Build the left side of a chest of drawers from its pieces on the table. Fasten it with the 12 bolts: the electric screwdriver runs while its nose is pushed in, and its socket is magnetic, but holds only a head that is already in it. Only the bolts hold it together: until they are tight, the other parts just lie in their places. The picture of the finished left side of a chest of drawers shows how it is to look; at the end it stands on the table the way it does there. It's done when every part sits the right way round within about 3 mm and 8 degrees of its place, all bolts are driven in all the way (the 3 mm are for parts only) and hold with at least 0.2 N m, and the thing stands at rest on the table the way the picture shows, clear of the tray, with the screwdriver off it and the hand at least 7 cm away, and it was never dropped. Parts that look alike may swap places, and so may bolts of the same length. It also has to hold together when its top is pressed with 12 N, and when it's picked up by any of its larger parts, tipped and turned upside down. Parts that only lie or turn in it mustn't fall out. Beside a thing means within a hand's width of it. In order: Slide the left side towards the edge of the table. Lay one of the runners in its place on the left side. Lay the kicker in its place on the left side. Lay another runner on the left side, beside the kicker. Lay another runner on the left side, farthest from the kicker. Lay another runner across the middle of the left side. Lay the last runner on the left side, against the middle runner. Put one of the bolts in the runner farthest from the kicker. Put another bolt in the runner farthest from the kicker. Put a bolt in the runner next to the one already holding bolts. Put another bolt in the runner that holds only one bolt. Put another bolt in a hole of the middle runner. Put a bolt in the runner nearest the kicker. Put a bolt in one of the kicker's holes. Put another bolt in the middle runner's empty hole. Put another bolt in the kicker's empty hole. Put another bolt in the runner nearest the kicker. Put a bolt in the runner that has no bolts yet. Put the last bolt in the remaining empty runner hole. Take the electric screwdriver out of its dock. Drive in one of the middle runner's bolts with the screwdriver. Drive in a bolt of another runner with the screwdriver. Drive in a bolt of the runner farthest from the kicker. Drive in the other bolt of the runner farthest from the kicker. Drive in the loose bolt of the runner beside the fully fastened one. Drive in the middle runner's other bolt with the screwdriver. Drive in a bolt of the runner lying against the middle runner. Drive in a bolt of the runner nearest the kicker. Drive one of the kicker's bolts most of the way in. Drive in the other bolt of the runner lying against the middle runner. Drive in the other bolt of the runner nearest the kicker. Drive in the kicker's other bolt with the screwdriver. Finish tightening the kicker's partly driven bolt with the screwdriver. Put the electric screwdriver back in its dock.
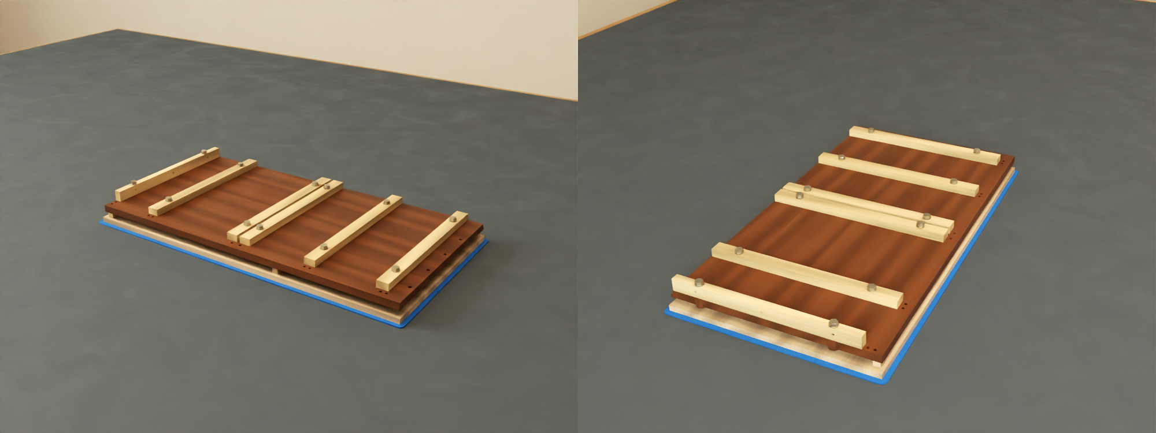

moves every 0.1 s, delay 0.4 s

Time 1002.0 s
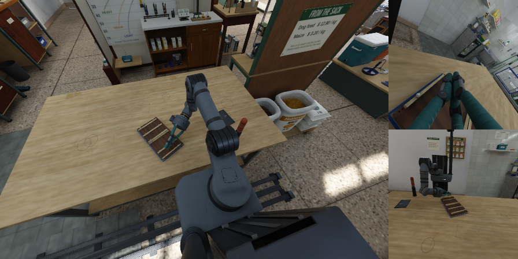C556 R453677336450529418485404476004e498600379

hold
hold
hold
hold
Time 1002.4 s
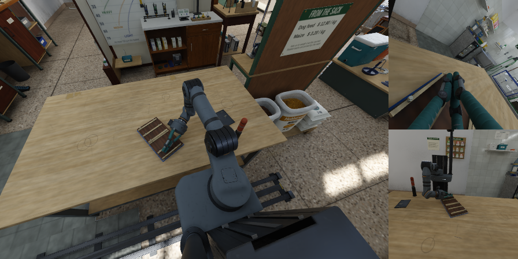C556 R452680335449529419484404475004e496602379

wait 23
R500500499
R501499497
R502500494
R503501491
R503502489
R503502490
